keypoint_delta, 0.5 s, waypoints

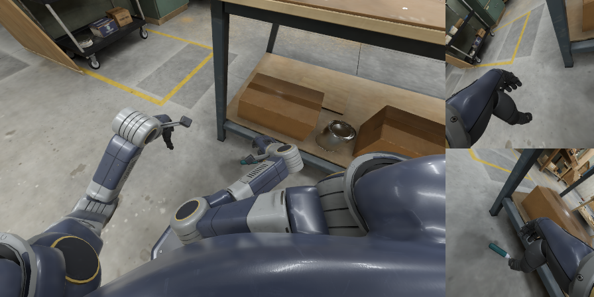R 153 582 314, -1 100 8, -16 -8 98, 55, tips 15 12 124, 21 82 125, 4 82 126, -13 83 122, -28 85 109. L -195 463 315, 0 100 0, 21 0 -98, 66, tips 15 -6 125, 21 -87 126, 4 -88 125, -12 -88 122, -28 -90 109. Base. Head -12 60. Camera 876, 0 87 50, 100 0 0

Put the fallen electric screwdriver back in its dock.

R511693541497504510507494519t500499500i500500500m500500500r500500500 L500500500502500496500499504t500499500i500500500m500500500r500500500l500500500 B500500500
